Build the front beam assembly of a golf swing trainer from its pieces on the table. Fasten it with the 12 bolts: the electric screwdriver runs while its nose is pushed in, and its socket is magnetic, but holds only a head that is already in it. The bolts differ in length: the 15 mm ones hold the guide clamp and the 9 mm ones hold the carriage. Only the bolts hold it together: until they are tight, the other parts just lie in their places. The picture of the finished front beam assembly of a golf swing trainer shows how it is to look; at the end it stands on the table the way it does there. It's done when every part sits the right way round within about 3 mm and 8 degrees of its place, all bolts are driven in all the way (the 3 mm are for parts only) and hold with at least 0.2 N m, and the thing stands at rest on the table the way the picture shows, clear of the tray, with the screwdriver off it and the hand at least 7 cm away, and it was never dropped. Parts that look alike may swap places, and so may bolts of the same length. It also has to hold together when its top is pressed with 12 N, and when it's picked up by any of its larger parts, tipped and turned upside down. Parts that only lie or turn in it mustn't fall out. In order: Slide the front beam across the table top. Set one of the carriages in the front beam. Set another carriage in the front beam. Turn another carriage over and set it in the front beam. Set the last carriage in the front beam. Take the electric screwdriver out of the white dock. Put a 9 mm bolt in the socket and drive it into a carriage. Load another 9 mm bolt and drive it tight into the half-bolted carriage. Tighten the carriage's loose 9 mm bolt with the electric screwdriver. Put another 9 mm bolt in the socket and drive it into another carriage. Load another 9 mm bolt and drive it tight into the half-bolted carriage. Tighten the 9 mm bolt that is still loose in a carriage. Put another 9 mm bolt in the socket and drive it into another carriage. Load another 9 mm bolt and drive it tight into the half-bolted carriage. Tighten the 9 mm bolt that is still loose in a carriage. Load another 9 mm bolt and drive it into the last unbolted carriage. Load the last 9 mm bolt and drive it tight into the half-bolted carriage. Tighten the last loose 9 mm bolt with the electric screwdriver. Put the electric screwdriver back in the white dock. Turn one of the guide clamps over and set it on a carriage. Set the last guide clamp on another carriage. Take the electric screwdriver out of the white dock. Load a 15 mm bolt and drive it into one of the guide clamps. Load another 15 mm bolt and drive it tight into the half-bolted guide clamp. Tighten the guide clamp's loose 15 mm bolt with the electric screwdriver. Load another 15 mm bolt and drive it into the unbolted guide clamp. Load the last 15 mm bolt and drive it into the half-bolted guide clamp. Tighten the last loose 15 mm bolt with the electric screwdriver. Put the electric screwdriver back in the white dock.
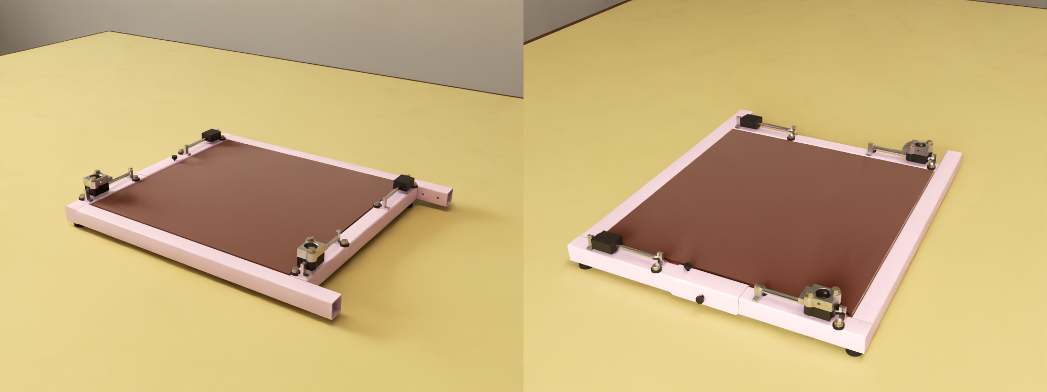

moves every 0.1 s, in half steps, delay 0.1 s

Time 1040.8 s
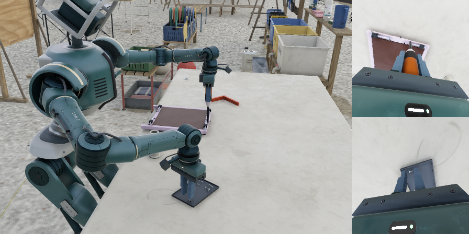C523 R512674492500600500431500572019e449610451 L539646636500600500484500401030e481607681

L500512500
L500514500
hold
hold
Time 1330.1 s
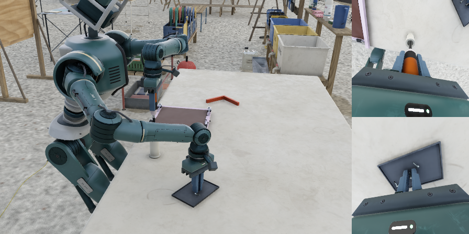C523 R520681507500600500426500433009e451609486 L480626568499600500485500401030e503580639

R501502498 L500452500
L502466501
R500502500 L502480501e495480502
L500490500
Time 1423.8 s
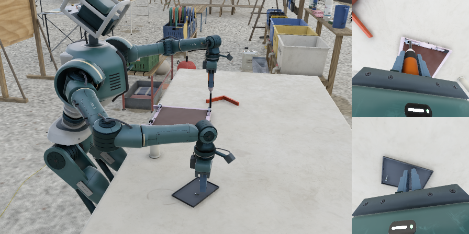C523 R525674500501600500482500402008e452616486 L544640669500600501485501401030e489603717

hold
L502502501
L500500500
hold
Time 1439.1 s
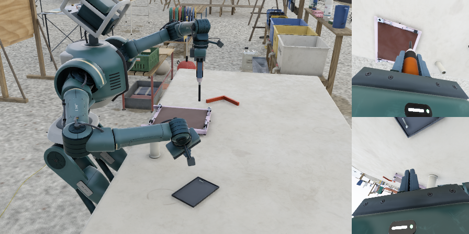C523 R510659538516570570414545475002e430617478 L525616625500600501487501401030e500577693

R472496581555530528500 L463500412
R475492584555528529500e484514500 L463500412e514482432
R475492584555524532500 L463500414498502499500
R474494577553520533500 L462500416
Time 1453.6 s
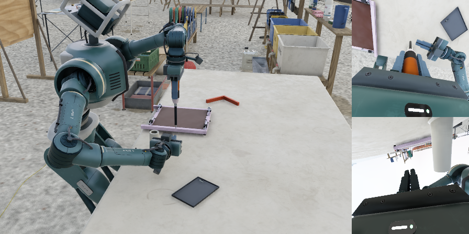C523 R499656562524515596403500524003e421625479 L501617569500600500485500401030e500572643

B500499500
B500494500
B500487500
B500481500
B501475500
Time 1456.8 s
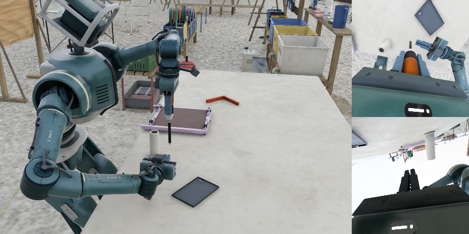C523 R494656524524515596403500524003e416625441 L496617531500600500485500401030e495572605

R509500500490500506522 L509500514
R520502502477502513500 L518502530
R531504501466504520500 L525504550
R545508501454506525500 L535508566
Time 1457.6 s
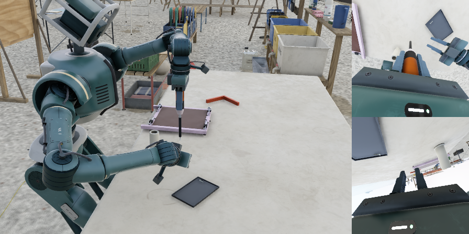C523 R508659524518565574407487534025e438617444 L508620552500600500485500401030e499575628

R545530488440518527500 L537506584
R540536490441518525500 L528506583
R538542489438520523500 L518506585
R532540488442520519500 L500506584
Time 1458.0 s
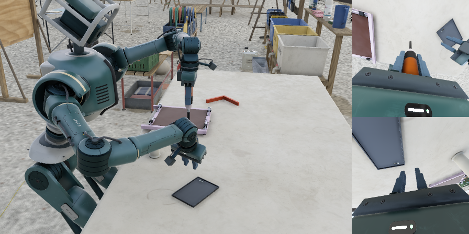C523 R518666522509593537415488551025e458612455 L515622570500600500485500401030e498578645

R525536488450516516500e570480563 L482504584
R517528489462512511500 L472502585e470508584
R512516495474508506500 L469500590
R505508498487504502500 L468500592
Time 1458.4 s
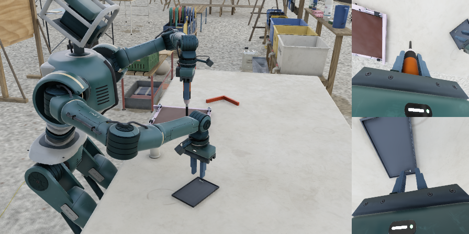C523 R523673520501600503422498563025e469608466 L511624589500600500485500401030e492581663

L469504590
L471504587
L469506586
L469506586
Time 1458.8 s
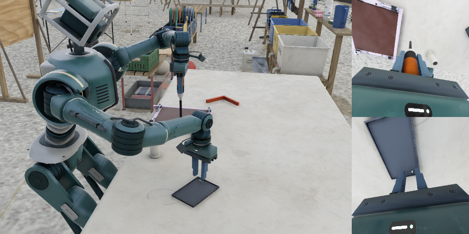C523 R523674520500600500423500563025e470608467 L505625608500600500485500401030e481585680

L471504587
L469502586
L468500585
L469498586
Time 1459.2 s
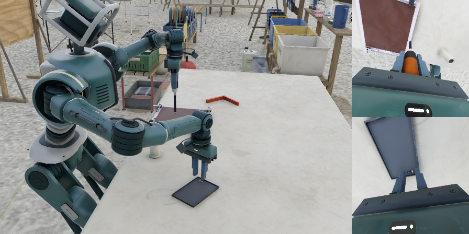C523 R523674520500600500423500563025e470608467 L498626627500600500485500401030e465591694

L470498589
L471500591
L471502591
L469502590
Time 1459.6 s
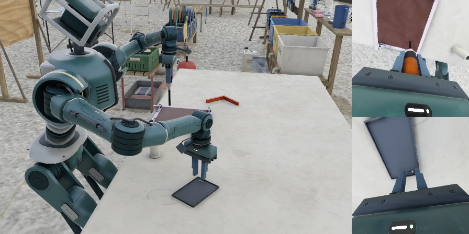C523 R523674520500600500423500563025e470608467 L492626646500600500485500401030e446597703

L467504591
L468502589e415536511
L469500590
L474500581
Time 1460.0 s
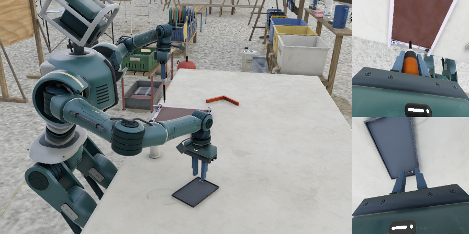C523 R523674520500600500423500563025e470609467 L484627665500600500485500401030e427604705

L476504569
L480510550e447500497
L487514532
L493512517
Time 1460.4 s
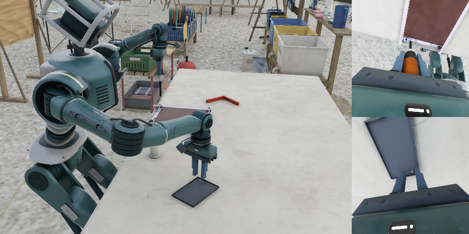C523 R523674520500600500423500563025e470608467 L480629679499600500485500401030e416605705

L499510506e485494499
Re500506500 L501506503
Le494494499
Re500506500
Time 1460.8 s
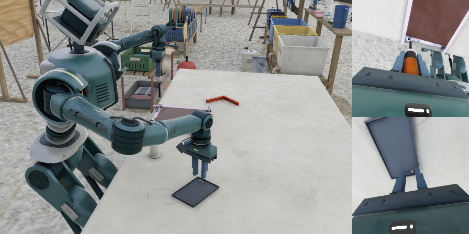C523 R523674520500600500423500563025e470608467 L479631680499600500485500401030e415605704

Le496492500
Re500506500
Le496492500
Re500506500
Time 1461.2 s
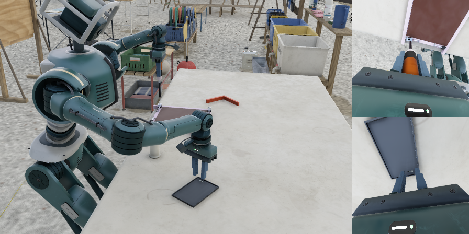C523 R523674520500600500423500563025e470608467 L479631680499600500485500401030e414605704

Le496494500
Re502506501
Le496494500
Re500506500
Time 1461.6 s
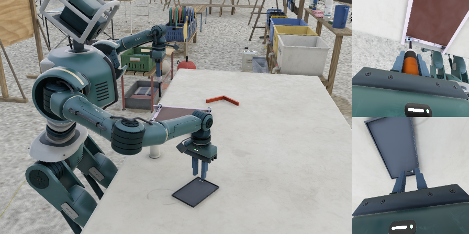C523 R523674520500600500423500563025e470608467 L479631680499600500485500401030e415605704

Le495490502
hold
hold
hold
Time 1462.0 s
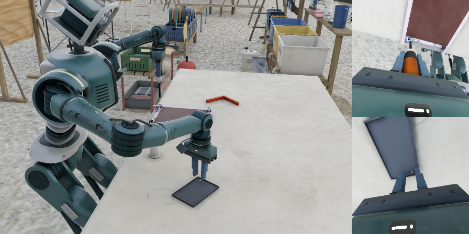C523 R523674520500600500423500563025e470609467 L479631680499600500485500401030e414604704

hold
hold
hold
hold
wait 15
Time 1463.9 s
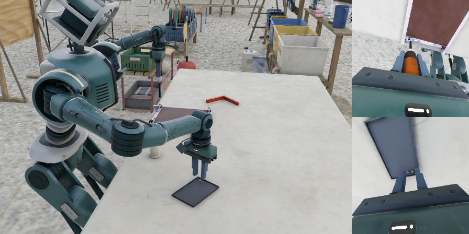C523 R523674520500600500423500563025e470609467 L479631680499600500485500401030e414604704

hold
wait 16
L500500500
L501504498
L503510499e494492499
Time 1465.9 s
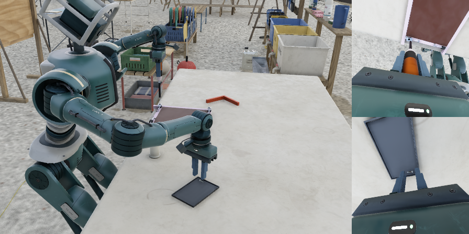C523 R523674520500600500423500563025e470609467 L479631680499600500485500401030e414604704

Re502498501 L503516499
L503520499499500497500e487488500
L503518499
L503510499e491478500
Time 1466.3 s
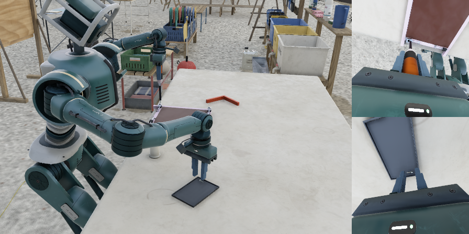C523 R523674520500600500423500563025e470609467 L480635680500600500485500401030e412602704

L500508500
L500506500
hold
hold
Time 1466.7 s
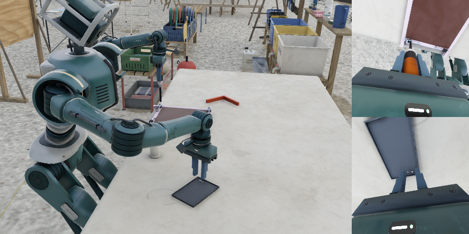C523 R523674520500600500423500563025e470609467 L480637680500600500485500401030e411600704

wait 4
L500500500
L500502500
hold
L498502499
hold
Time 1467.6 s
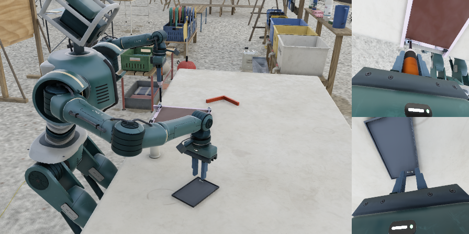C523 R523674520500600500423500563025e470609467 L480637680500600500485500401030e411600704

L500502500
hold
hold
hold
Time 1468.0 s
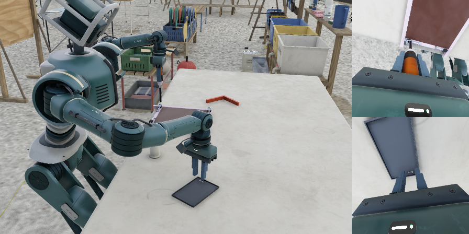C523 R523674520500600500423500563025e470609467 L480637680500600500485500401030e411600704

hold
L499500502
hold
L498502499
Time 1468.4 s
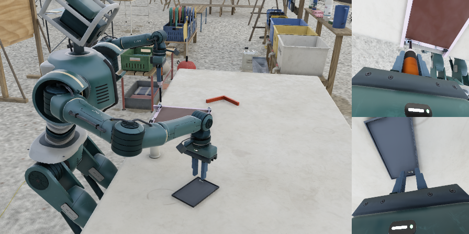C523 R523674520500600500423500563025e470609467 L480637680500600500485500401030e411600704

hold
L499500497
L503498499
L503500499
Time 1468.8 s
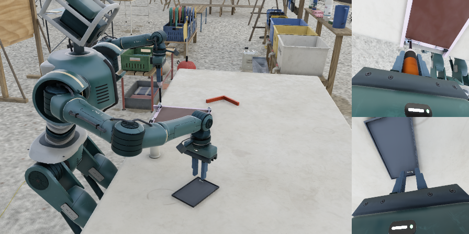C523 R523674520500600500423500563025e470609467 L480638680500600500485500401030e411600704

hold
L499500502
hold
hold
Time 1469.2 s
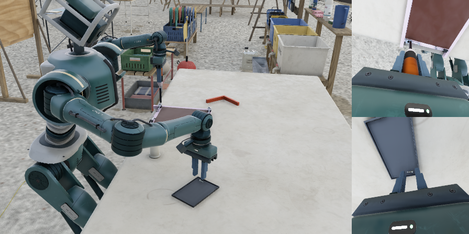C523 R523674520500600500423500563025e470609467 L480638680500600500485500401030e411600704

hold
Le479384484
hold
L501500498
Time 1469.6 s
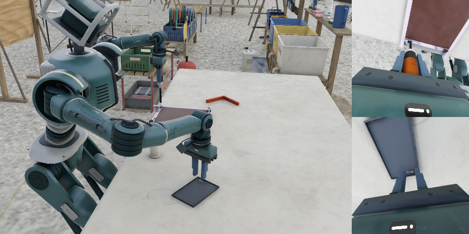C523 R523674520500600500423500563025e470609467 L480638681500600499486499401030e408590703

L504504497
L503506499
L500504500
L498502499
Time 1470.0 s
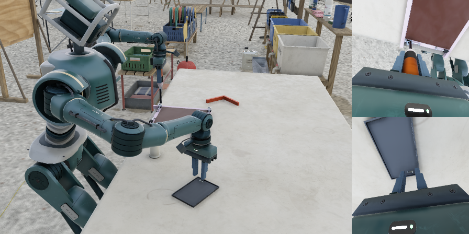C523 R523674520500600500423500563025e470609467 L480639680500600500485500401030e408586702

hold
L500502500
L502502501
hold
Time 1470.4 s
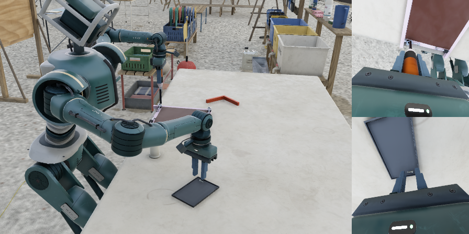C523 R523674520500600500423500563025e470609467 L480640680500600500485500401030e408586702

L501502503
L499502502
L497500501
hold
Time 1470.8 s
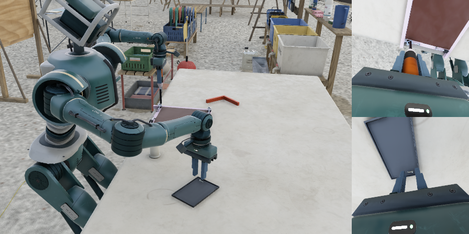C523 R523674520500600500423500563025e470609467 L480640680501600500485500401030e408586702

L496502498
L499500497
L502500496
L504500500
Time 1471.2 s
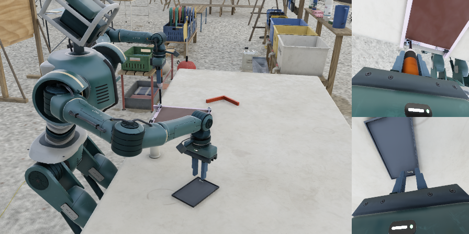C523 R523674520500600500423500563025e470609467 L480640680500600500485500401030e408586702

L504500502
hold
L501502503
L499502502
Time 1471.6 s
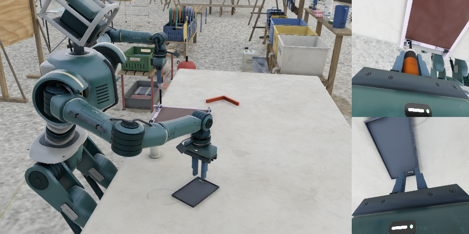C523 R523674520500600500423500563025e470609467 L480640680500600500485500401030e408586702

L496502498
L495502497
hold
hold
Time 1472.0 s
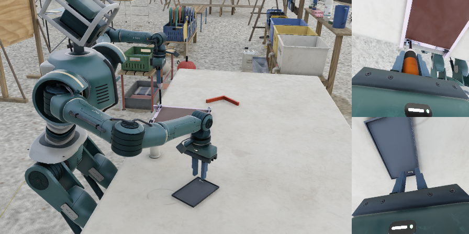C523 R523674520500600500423500563025e470609467 L480640680501600500485500401030e407585702

hold
Le502404471
hold
L503500499
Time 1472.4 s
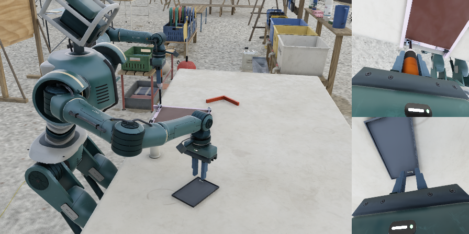C523 R523674520500600500423500563025e470609467 L480640680501600500485500401030e407575699

L506500501
L507500504
hold
hold
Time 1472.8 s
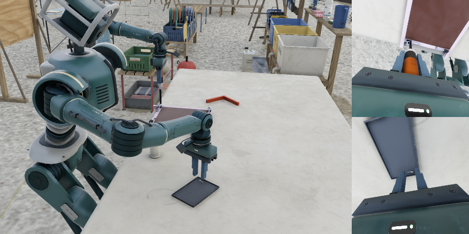C523 R523674520500600500423500563025e470609467 L480640680500600500485500401030e408574699

hold
hold
hold
hold
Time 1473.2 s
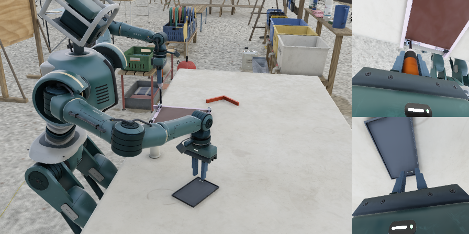C523 R523674520500600500423500563025e470609467 L480640680500600500485500401030e409574699

Le500486496
hold
L500502500
L500504500
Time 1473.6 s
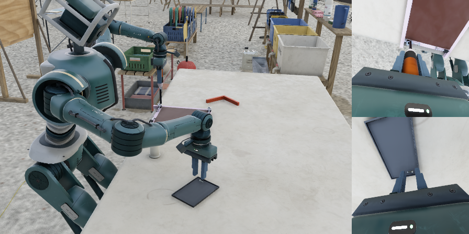C523 R523674520500600500423500563025e470609467 L480640680500600500485500401030e409572698

L500508500
L500512500
hold
hold
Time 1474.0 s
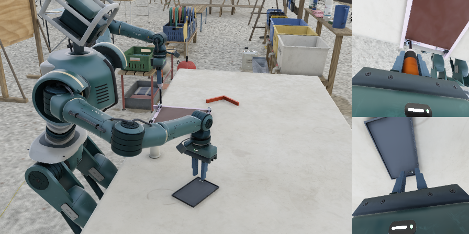C523 R523674520500600500423500563025e470609467 L480640680500600500485500401030e409572698

hold
hold
hold
hold
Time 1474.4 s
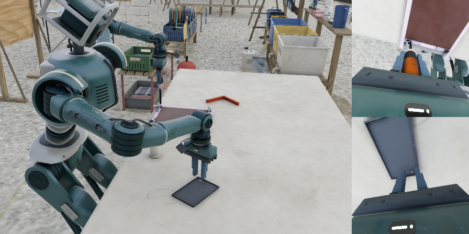C523 R523674520500600500423500563025e470609467 L480640680500600500485500401030e409572698

hold
hold
hold
hold
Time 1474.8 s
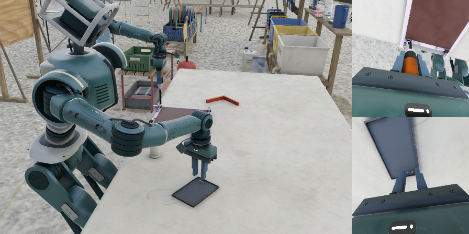C523 R523674520500600500423500563025e470609467 L480640680500600500485500401030e409572698

L502506501
hold
hold
hold
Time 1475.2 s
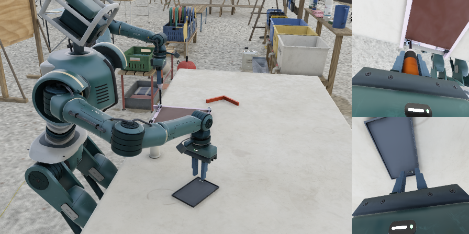C523 R523674520500600500423500563025e470609467 L480641680500600500485500401030e409572698

L502502501
L500498500
hold
hold
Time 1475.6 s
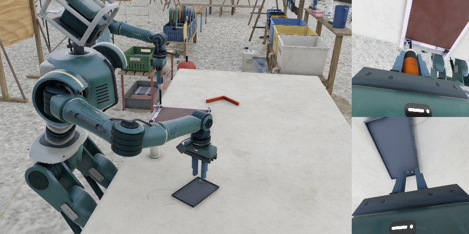C523 R523674520500600500423500563025e470609467 L480640680500600500485500401030e408572698

hold
hold
hold
hold
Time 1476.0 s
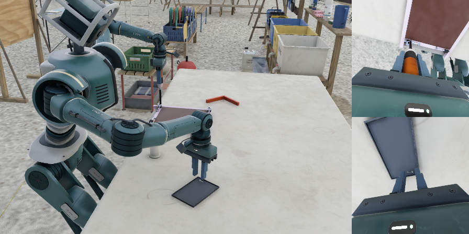C523 R523674520500600500423500563025e470609467 L480640680500600500485500401030e408572698

hold
hold
hold
hold
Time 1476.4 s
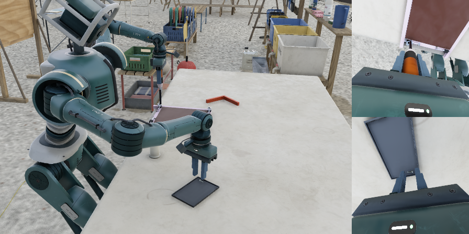C523 R523674520500600500423500563025e470609467 L480640680500600500485500401030e408572698

hold
hold
hold
hold
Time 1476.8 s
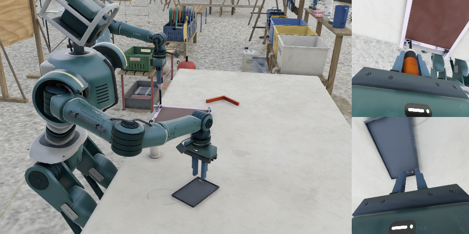C523 R523674520500600500423500563025e470609467 L480640680500600500485500401030e408572698

hold
hold
hold
hold
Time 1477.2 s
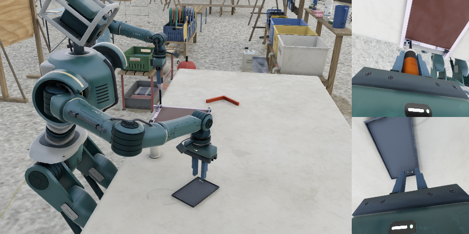C523 R523674520500600500423500563025e470609467 L480640680500600500485500401030e408572698

hold
hold
hold
hold
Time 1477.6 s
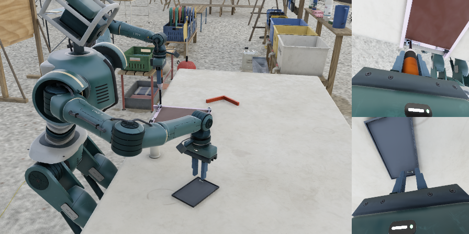C523 R523674520500600500423500563025e470609467 L480640680500600500485500401030e408572698

hold
hold
hold
hold
